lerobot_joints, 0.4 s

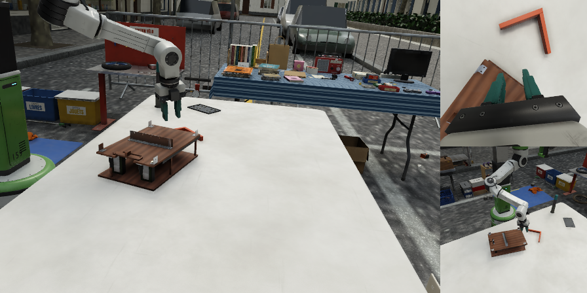R joints 77 75 -116 109 77 -63 88, 741 -168 886, 1 23 -97, 80 59 15, 38. Torso joints 545. Base. Camera 1059 -1394 1266, -10 93 -36, 99 13 7
{"j1.pos": 77.1, "j2.pos": 74.7, "j3.pos": -115.7, "j4.pos": 109.1, "j5.pos": 77.4, "j6.pos": -63.5, "j7.pos": 88.0, "grip.pos": 40, "t1.pos": 544.7, "forward.pos": 0.0, "left.pos": 0.0, "turn_left.pos": 0.0}

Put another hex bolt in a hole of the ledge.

{"j1.pos": 74.4, "j2.pos": 67.4, "j3.pos": -116.4, "j4.pos": 110.5, "j5.pos": 75.8, "j6.pos": -61.5, "j7.pos": 98.7, "grip.pos": 40, "t1.pos": 544.7, "forward.pos": 0.0, "left.pos": 0.0, "turn_left.pos": 0.0}
